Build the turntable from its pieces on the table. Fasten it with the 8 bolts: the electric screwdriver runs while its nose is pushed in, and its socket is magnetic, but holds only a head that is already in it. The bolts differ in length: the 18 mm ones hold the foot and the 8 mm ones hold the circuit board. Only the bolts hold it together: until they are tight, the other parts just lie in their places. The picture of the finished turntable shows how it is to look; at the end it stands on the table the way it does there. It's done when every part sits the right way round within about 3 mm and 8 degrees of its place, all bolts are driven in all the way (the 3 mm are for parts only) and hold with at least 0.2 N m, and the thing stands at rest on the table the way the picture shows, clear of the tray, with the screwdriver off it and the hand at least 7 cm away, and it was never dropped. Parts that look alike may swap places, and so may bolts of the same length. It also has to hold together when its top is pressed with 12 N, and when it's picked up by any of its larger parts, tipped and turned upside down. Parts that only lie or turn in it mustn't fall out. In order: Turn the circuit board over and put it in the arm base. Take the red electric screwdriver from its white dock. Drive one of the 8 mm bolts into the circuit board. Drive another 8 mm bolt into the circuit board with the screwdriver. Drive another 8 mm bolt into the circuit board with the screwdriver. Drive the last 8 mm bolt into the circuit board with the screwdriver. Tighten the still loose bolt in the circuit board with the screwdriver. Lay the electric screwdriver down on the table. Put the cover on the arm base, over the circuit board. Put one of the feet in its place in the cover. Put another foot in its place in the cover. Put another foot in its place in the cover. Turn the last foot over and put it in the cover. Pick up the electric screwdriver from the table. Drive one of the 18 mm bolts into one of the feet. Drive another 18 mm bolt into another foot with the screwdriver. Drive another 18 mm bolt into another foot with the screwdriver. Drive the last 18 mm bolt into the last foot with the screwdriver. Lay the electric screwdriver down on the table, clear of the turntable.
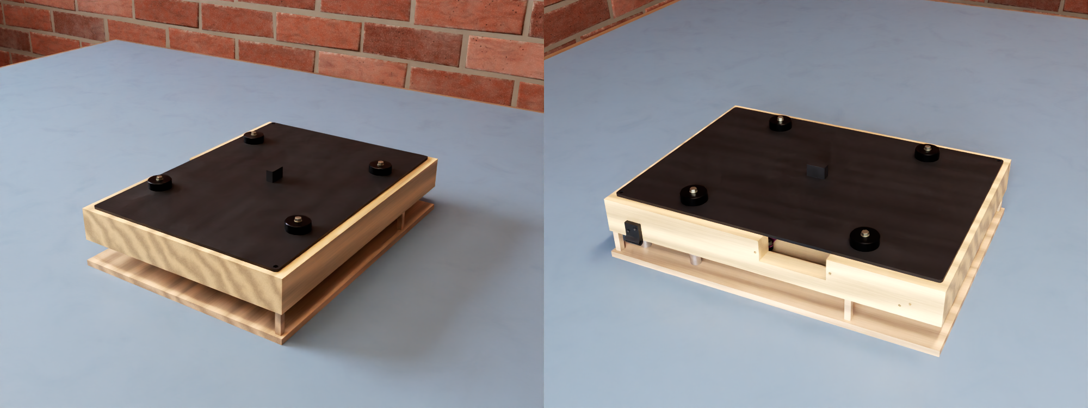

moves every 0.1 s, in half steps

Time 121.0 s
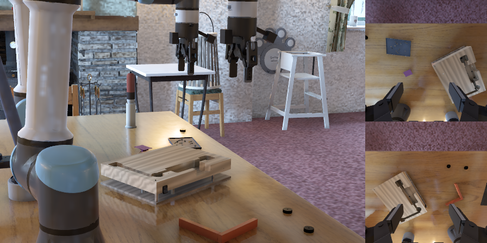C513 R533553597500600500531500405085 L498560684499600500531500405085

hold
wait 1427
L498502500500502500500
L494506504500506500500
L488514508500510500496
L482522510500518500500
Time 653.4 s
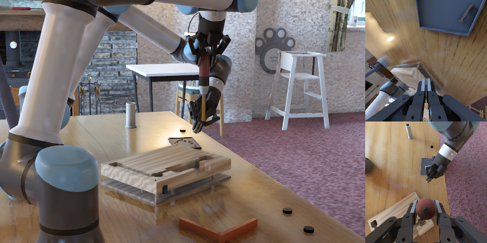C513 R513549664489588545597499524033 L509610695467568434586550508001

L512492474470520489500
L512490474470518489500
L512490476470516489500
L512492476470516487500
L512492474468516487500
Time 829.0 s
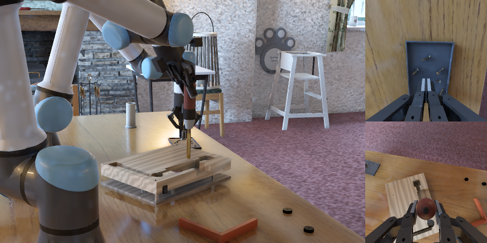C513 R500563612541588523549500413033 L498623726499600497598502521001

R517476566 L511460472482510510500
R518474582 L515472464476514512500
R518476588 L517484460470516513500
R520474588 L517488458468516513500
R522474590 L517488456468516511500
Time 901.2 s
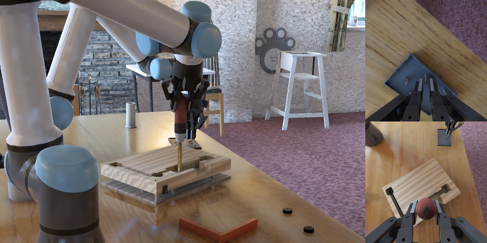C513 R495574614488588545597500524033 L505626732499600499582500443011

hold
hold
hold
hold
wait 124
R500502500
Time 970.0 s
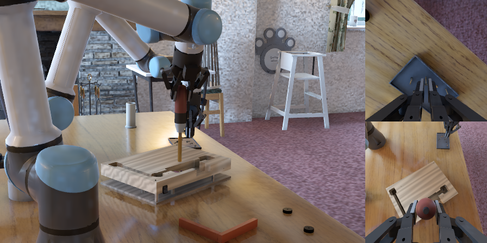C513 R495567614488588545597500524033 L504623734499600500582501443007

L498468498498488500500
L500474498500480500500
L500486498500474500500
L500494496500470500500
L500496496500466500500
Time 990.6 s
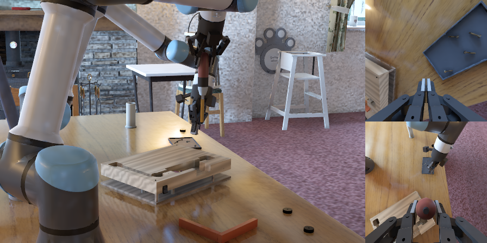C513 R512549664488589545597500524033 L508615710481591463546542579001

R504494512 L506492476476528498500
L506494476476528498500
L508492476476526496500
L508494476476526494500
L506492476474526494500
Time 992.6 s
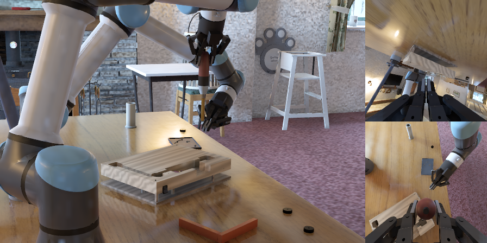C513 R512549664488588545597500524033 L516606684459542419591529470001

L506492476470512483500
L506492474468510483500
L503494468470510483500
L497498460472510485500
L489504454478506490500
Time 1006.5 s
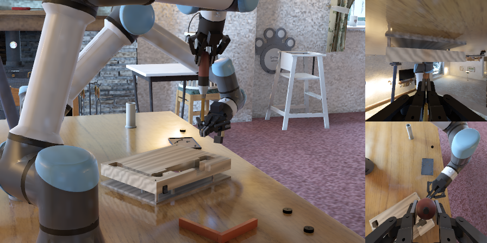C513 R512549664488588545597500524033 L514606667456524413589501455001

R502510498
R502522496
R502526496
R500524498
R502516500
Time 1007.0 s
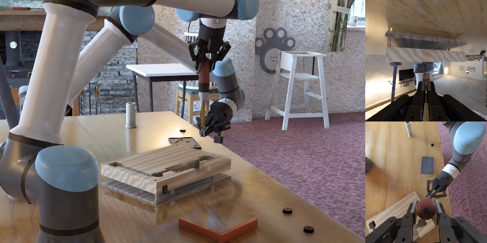C513 R513554664488588545597500524033 L514606667456524413589501455001

R504508502 L500498500
R502502502
R496500502
R494500498
R494500494
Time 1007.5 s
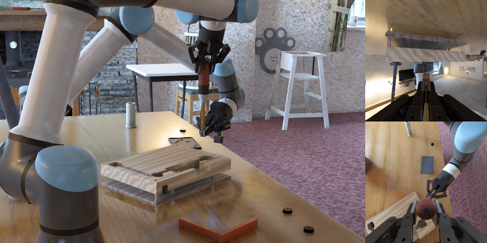C513 R513555664489588545597500524033 L514606667456524413589501455001

R500502494
R504502496
R506502500
R504500504
R502500506
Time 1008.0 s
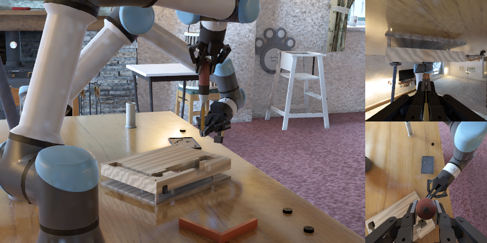C513 R513556664488588545597501524033 L514606667456524413589501455001

R498500504
R496500500
R496500496
R498502496
R502502498
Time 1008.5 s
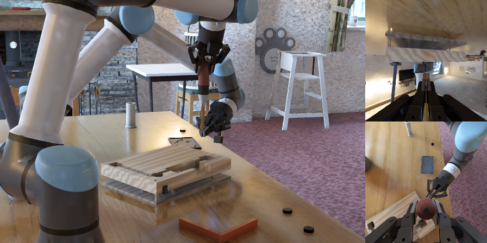C513 R512556664489588546597500524033 L514606667456524413589501455001

R504502500
R504502502
R500502504
hold
hold
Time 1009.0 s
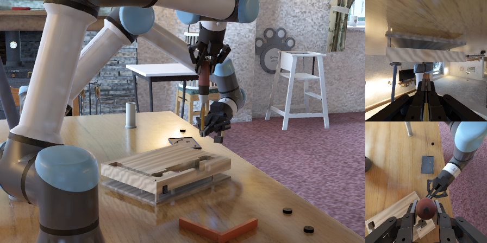C513 R513556664488589545597501524033 L514606667456524413589501455001

R500502498
hold
hold
hold
hold
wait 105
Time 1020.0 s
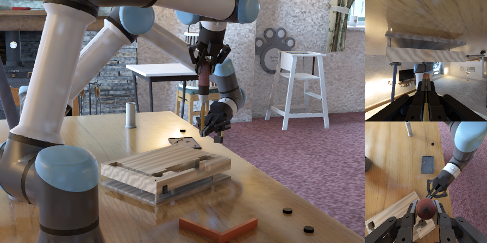C513 R513556664488588545597501524033 L514606667456524413589501455001

R500500500500504498500
R498500500500518498500
R498498500500532498500
R498498502500536500500
R500500502500538500500 L500500500
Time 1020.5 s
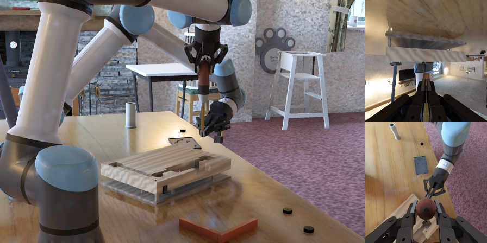C513 R513555664499588547600501501033 L514606667456524413589501455002

R500500500500538500500
R498498500500538500500
R498498500500538498500
R500498500500538498500
R500500500500538500500
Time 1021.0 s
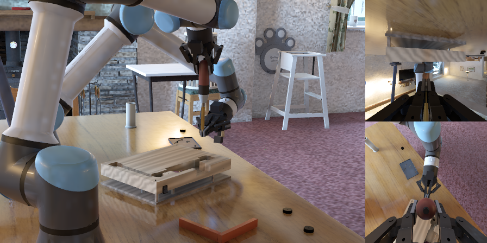C513 R512555664516588544594501465033 L514606667456524413589501455002

R500498500500538500500
R498498500500536500500
R498498500500536498500
R500500500500538500500
R500498500500538500500
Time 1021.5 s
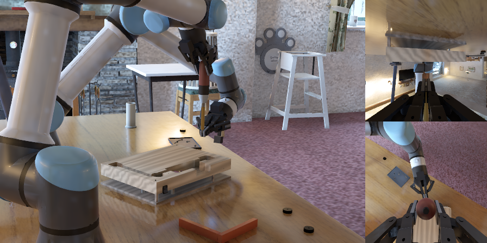C513 R512556664530589535575501434033 L514606667456524413589501455002

R500500500500538500500
R498498500500538498500
R498498502500538500500
R500500502500534500500
R500500500500520500500
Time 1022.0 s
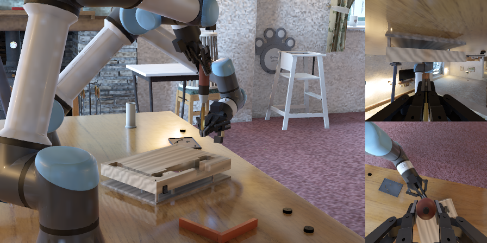C513 R512556664540589523549500413033 L514606667456524413589501455002

R500500500
hold
hold
hold
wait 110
R500500500502490500500
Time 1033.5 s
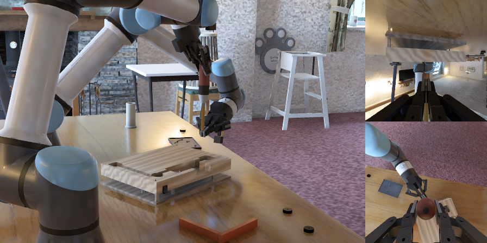C513 R512556664540589523549500413033 L514606667456524413589501455002

R500500500502474500500
R500500500500464500500
R500500500500462500500
R502500498502462500500
R502500500502462500500
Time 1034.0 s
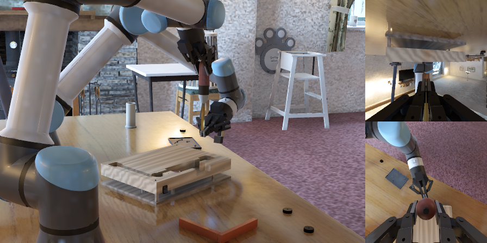C513 R512556664530588536576501435033 L514606667456524413589501455002

R502500500500462500500
R500500500500462500500
R500500498502464500500
R500500500500464500500
R502498500500462500500
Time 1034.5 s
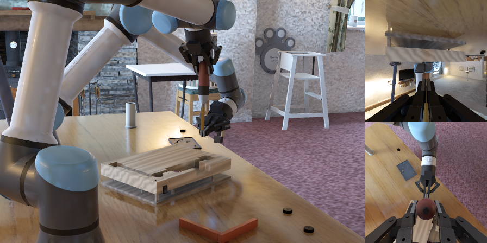C513 R512556664516588544594500465033 L514606667456524413589501455001

R502498500500462500500
R502498500500462500500
R500498500500462500500
R500498500500462500500
R502496500500462500500
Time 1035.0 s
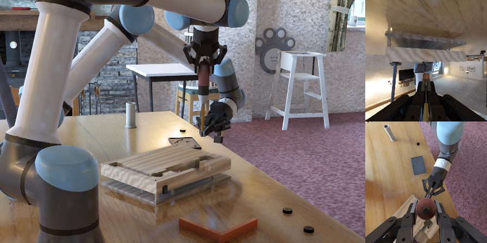C513 R513556664499589546600500501033 L514606667456524413589501455001

R502498500500462500500
R502498500500462500500
R502498500500474500500
R500500500500488498500
hold
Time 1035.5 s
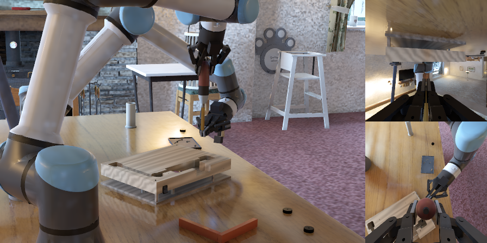C513 R513556664488588545597501525033 L514606667456524413589501455002

hold
hold
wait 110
L500500500500500500514
L500500500500500500505
hold
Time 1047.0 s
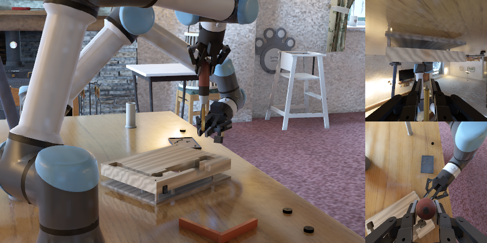C513 R513556664489589545597500525033 L514606667456524413589501455019

hold
hold
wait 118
R500496498
R500488496 L506496510
R498478492 L512494522
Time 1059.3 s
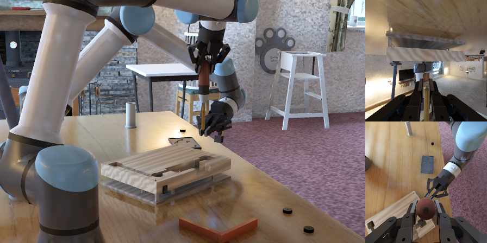C513 R513555664489589545597500525033 L515605669456524413589501455011

R491484472 L513492536502500498500
R483498446 L511492548504500494505
R477508424 L507494558508502490500
R472510411500500502500 L497498564512504486500
R470508407 L491502574518504480500
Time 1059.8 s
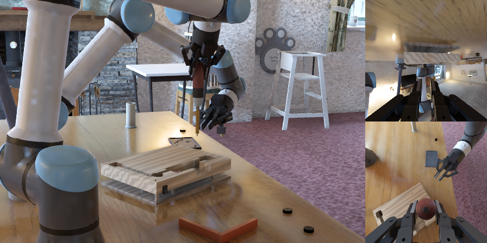C513 R508555648489588546597500524033 L516604682457532416589497454016

R470510405 L486506584522504474500
R468510405 L484506588524506474500
R468510405 L482506588526508474504
R470510405 L482506590528508475500
R472510405 L482506592528508475503
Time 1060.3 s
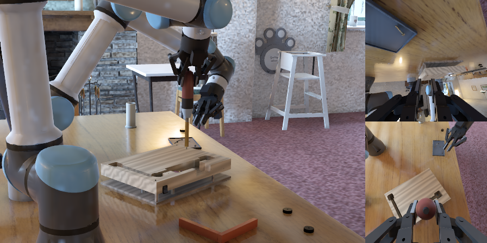C513 R499558622489588546597500524033 L511606706464559428584488448020

R472510407 L484506590526510474500
R472510411498500500500 L484506590528510475503
R477518430 L484506590528510477500
R483524450 L482504590528512479503
R491526472 L482506590528512479500
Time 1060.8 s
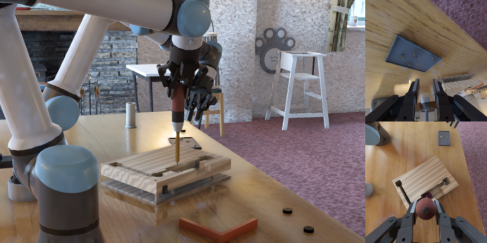C513 R493563601489588546597500524033 L506608731474581448576484437028

R496524488 L484504590530512479500
R500514498 L484506590530512479500
R500504500 L484504592530512479505
L484506592530514481500
L484506592530514481503
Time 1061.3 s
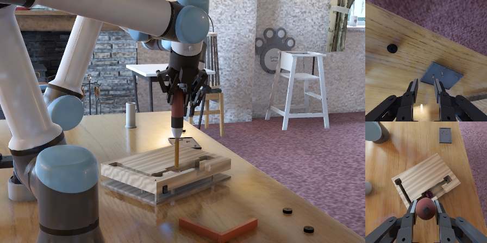C513 R492567599489588545597500524033 L502610758488596476564489424036

L484506592530512483500
L486504588530512483500
L489518572526512486500
L491532552520508490500
L496536526
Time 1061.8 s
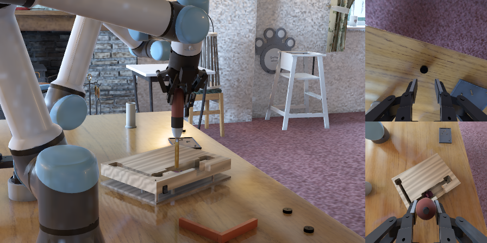C513 R492567599489588545597500524033 L498615777499600498556499417035

L498528508504502498500
L500516500
hold
L500500500502500500500
hold
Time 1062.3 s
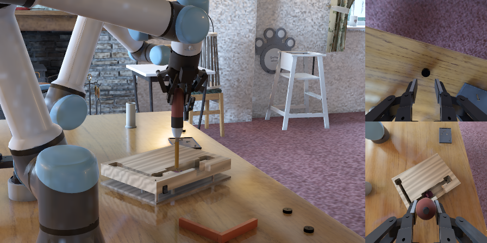C513 R492567599489588545597500524033 L498618778499600499555500417035

hold
hold
hold
hold
hold
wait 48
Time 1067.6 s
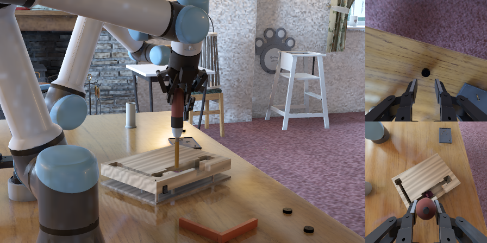C513 R492567599489588545597500524033 L498618778499600499555500417035

hold
hold
hold
hold
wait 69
R500502502
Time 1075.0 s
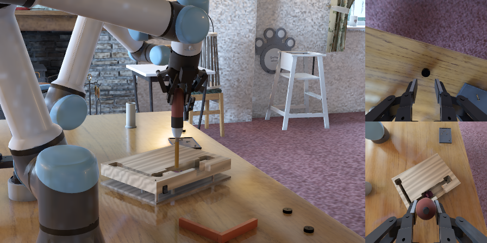C513 R492567599489588545597500524033 L498618778499600499555500417035

R500506502
R500508502
R500506502
R500508502
R500508500
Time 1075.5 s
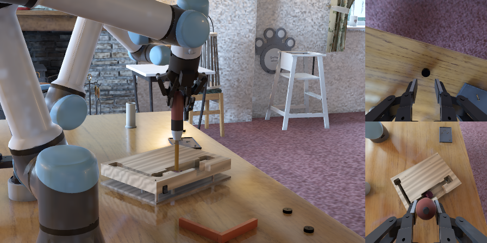C513 R492569600489588545597500524033 L498618778499600499555500417035

R500508500
R500508500
R498508498
R498506498
R500506500
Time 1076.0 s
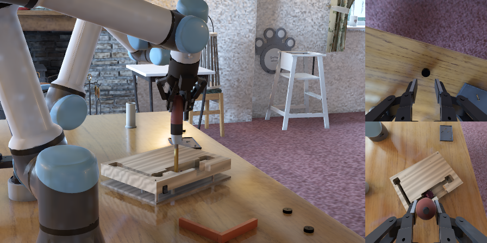C513 R492572600489588545597500524033 L498618778499600499555500417035

R500506500
R500504500
R500502500
R500504500
R500504500
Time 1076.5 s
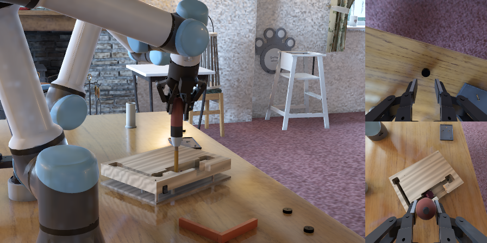C513 R492574600489588545597500524033 L498618778499600499555500417035

R500504500
hold
R500500500
hold
hold
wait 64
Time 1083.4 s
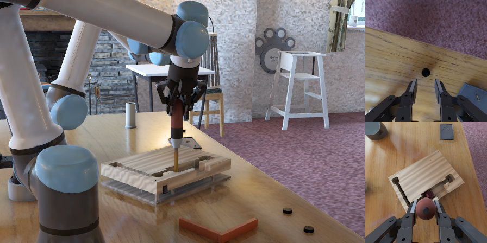C513 R492574600489588545597500524033 L498618778499600499555500417035

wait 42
R500500500
R500504500
R500506500
R500508500
R500508500
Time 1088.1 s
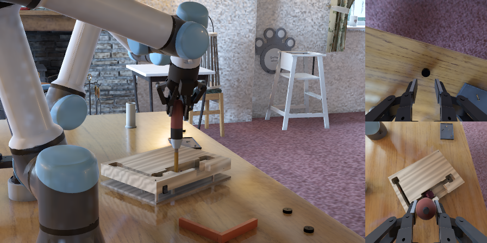C513 R492575600488588545597500524033 L498618778499600499555500417035

hold
hold
R498508500
hold
R500506500
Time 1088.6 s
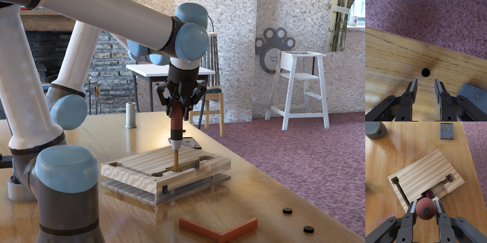C513 R492575600489588545597500524033 L498618778499600499555500417035

R500506500
R500508500
hold
hold
hold
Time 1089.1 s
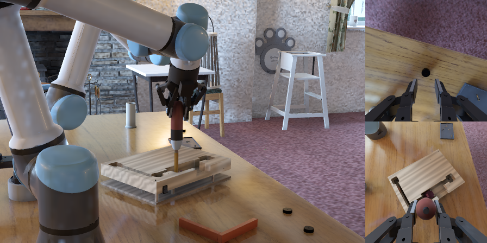C513 R492576600489588545597500524033 L498618778499600499555500417035

R500508500
hold
hold
hold
hold
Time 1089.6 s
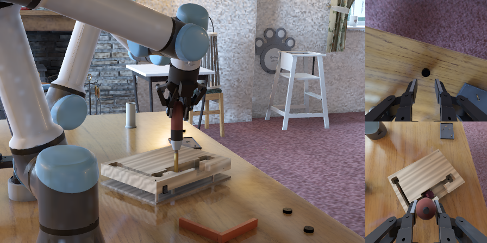C513 R492576600488588545597500524033 L498618778499600499555500417035

R500508500
hold
hold
hold
R498508500
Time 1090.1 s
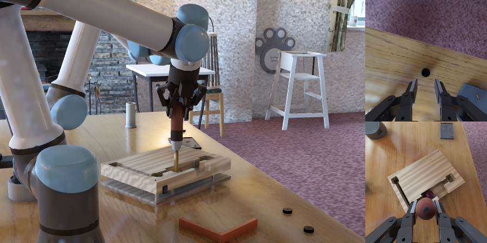C513 R492576600488588545597500524033 L498618778499600499555500417035

hold
hold
hold
hold
R500508500
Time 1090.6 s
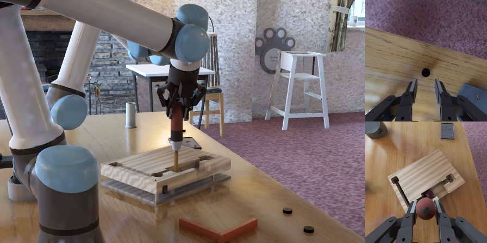C513 R492576600488588545597500525033 L498618778499600499555500417035

hold
hold
hold
hold
hold
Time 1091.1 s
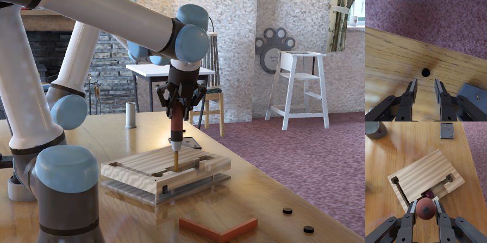C513 R492576600488588545597500524033 L498618778499600499555500417035

hold
hold
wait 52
R500506502
R500498502
R498492500
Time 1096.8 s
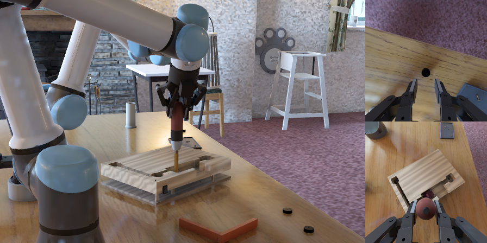C513 R492576600488588545597500524033 L498618778499600499555500417035

R498486500
R500476500
R500460502
R494460506
R482470518
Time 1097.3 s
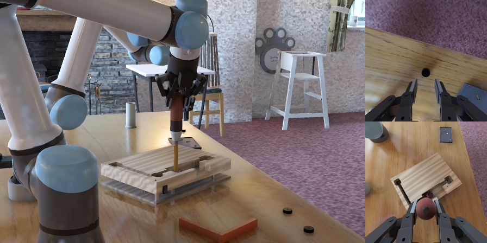C513 R491569601489588545597500524033 L498618778499600499555500417035

R474482526
R476492524
R484498516
hold
R498498502
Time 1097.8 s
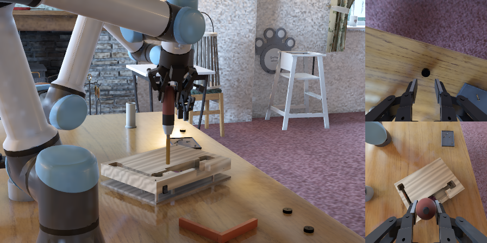C513 R486567605489588545597500524033 L498618778499600499555500417035

hold
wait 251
R500500500
R500508500
R502516500
R502520498
